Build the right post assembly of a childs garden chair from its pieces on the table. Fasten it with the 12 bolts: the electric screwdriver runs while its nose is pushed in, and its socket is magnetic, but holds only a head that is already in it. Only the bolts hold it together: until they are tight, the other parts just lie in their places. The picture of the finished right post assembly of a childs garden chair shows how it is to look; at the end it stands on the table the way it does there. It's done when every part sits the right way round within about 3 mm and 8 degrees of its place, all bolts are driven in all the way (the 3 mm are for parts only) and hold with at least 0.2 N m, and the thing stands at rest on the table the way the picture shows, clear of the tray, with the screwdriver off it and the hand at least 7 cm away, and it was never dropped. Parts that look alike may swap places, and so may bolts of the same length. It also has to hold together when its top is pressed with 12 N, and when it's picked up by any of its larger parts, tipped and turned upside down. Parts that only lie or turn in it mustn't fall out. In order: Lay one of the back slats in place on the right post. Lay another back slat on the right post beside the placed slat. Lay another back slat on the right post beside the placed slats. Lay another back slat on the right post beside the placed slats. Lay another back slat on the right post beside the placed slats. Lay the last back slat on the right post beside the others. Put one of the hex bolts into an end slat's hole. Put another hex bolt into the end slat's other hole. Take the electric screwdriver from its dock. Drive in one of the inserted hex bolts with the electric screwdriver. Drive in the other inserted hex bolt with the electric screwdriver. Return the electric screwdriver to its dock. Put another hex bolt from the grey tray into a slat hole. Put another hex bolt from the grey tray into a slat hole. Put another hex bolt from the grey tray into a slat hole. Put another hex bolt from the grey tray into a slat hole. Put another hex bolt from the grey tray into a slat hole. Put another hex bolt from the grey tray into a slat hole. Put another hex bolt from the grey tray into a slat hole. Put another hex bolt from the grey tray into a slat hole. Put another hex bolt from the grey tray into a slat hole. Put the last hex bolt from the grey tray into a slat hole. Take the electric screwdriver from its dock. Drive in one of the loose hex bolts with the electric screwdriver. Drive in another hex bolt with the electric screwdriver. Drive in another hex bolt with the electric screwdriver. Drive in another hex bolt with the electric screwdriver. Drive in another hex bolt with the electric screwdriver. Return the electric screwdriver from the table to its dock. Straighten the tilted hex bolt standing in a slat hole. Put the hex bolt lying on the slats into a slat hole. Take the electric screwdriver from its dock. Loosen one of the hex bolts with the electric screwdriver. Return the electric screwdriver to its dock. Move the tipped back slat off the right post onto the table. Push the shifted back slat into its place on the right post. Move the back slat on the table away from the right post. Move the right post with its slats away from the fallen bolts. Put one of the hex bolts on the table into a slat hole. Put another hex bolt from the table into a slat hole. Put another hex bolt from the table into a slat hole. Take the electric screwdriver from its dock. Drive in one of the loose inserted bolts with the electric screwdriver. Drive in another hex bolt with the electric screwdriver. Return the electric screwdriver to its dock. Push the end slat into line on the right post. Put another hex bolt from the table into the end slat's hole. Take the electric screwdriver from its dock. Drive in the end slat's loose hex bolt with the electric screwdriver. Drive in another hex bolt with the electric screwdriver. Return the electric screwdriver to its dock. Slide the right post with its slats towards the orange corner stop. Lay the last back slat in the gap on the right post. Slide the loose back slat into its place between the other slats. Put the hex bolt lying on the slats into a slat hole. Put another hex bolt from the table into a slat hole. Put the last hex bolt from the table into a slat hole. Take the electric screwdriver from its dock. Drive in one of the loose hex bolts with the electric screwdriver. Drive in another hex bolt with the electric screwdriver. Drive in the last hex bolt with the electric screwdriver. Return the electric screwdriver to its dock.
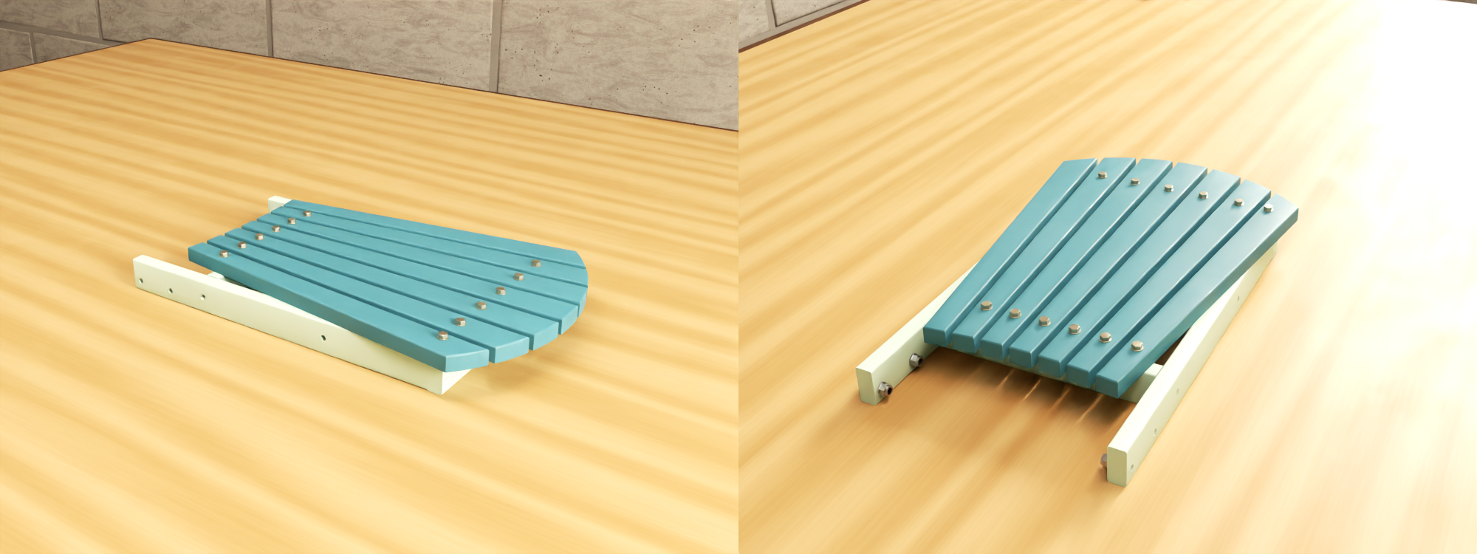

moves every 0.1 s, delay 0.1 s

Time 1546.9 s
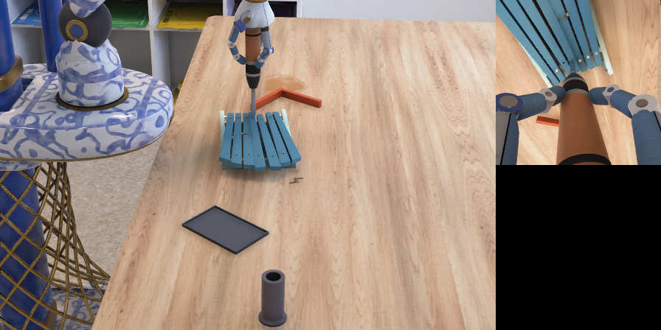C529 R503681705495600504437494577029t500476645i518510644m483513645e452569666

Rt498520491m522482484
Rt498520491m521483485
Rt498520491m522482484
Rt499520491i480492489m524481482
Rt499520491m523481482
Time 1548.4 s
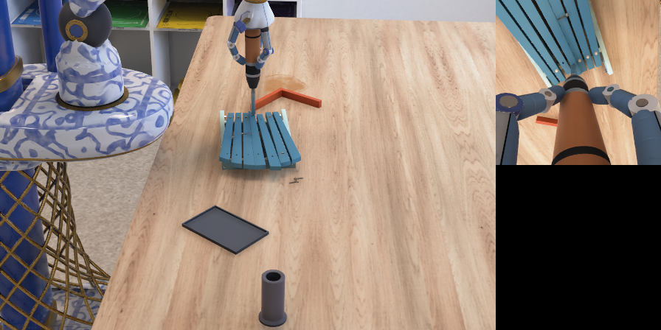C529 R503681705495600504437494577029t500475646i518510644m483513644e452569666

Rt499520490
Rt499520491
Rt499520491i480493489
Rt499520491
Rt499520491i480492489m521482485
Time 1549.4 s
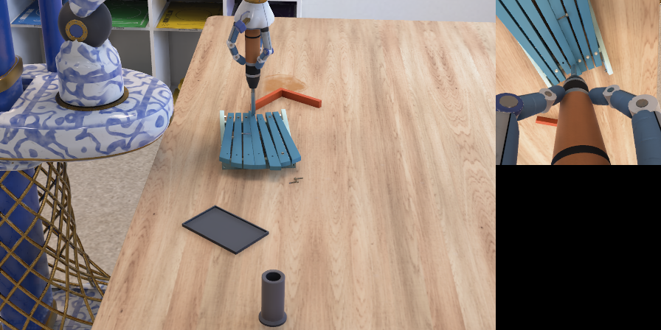C529 R503681705495600504437494577029t500475646i518511644m482513644e452569666

Rt499520491
Rt499520491
Rt499520491
Rt499520491
Rt499520491
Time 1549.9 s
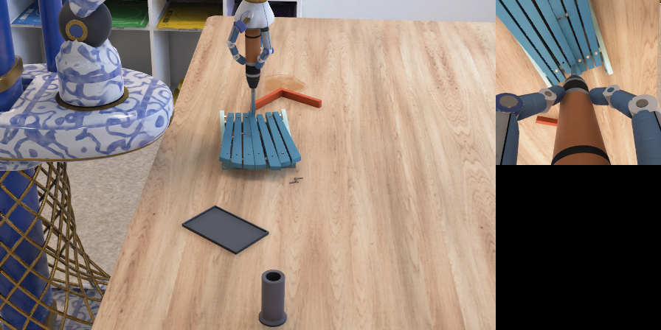C529 R503681705495600504437494577029t500475646i518511644m482512644e452569666

Rt499520491
Rt499520491m523482484
Rt499520491
Rt499520490m524482482
Rt499520491i481491489m524482483
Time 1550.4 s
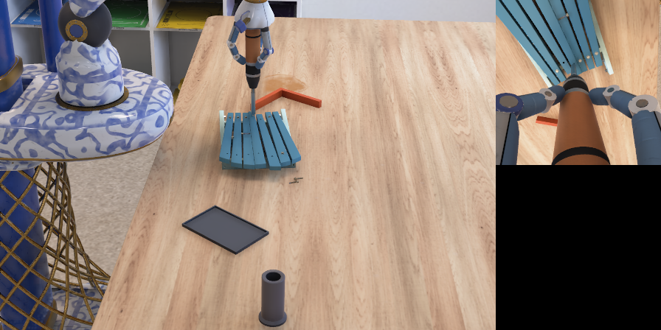C529 R503681705495600504437494577029t500475646i518511644m482512644e452569666

Rt499520491m523483484
Rt499520491m524482483
Rt499520491m523482484
Rt499520491
Rt499520491
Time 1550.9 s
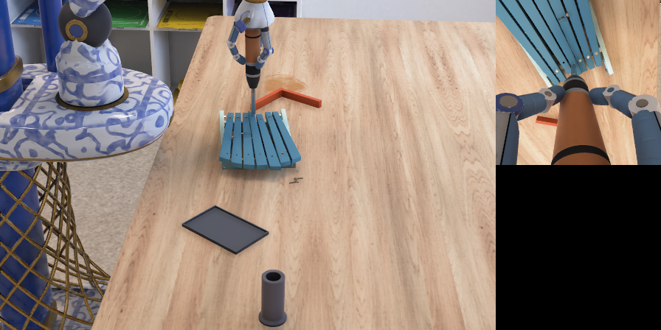C529 R503681705495600504437494577029t500475646i518511644m482512644e452569666

Rt499520491
Rt499520491
Rt499520491
Rt499520491m523483484
Rt499520491
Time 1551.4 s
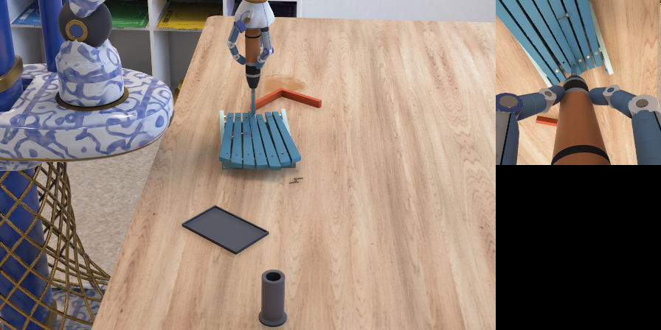C529 R503681705495600504437494577029t500475646i518511644m482512644e452569666

Rt499520491
Rt499520491i481490489
Rt499520491m524482484
Rt499520491m524482483
Rt499520491
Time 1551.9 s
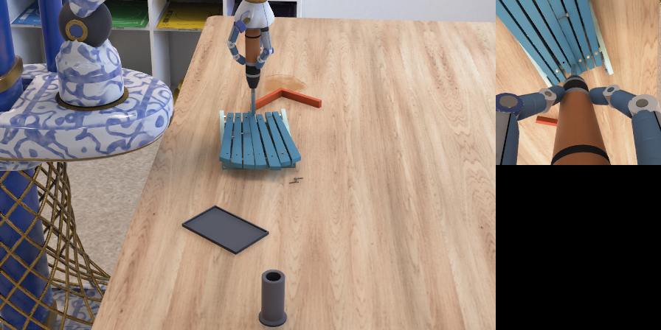C529 R503681705495600504437494577029t500475646i518511644m483512644e452569666

Rt499520491
R500497500t499520490
R500496500t499520491
R500495500t499520491
R500495500t499520491
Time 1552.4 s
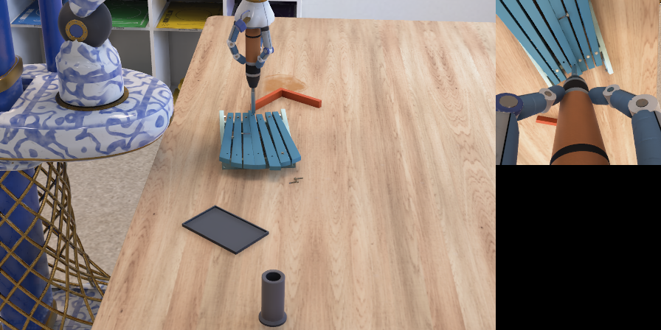C529 R503680705495600504437494577029t500475646i518510644m483512644e451569666

R500495500t499520491
R499495499t499520490
R499495499t499521490m523483484
R500495500t499521490
R500496500t499521490
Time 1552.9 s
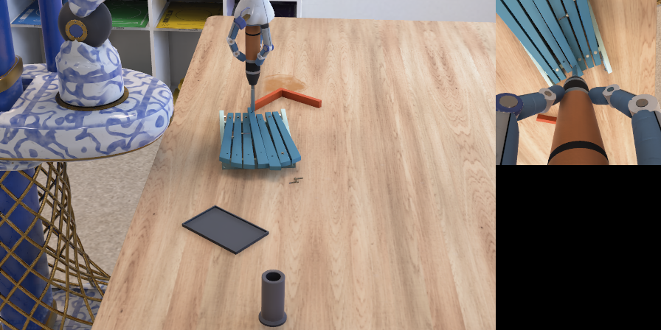C529 R503678705495600505437493577029t500475646i518510644m483512644e450568666

R500497500t499521490
Rt499521490
Rt499521490
Rt499521490
Rt499521490
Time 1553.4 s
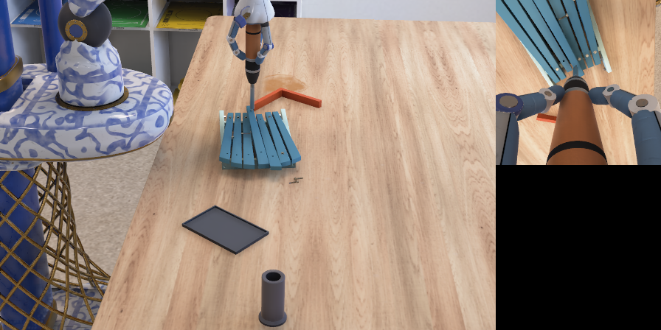C529 R503678705495600505437493577029t500475646i518510644m483512644e450568666

Rt499521490
Rt499521490
Rt499521490
Rt499521490
Rt499521490i480491488
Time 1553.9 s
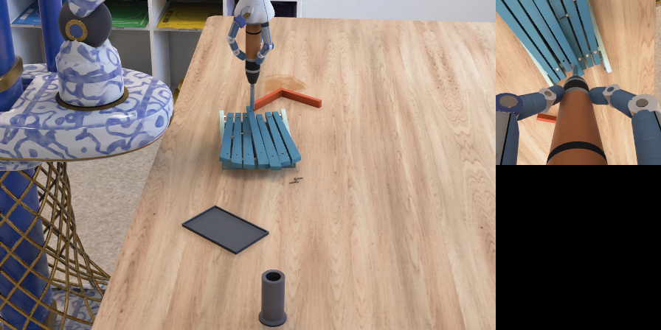C529 R503678705495600505437493577029t500475646i518510644m483512644e450568666

Rt499521490
Rt499521490
Rt499521490m522483485
Rt499521490
Rt499521490
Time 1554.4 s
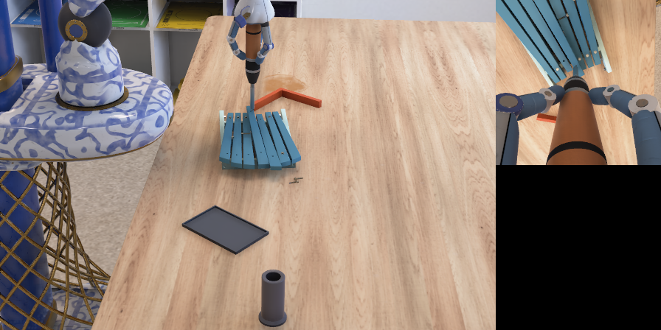C529 R503678705495600505437493577029t500475646i518511644m482512644e450568666

Rt499521490
Rt499521490
Rt499521490
Rt499521490
Rt499521490
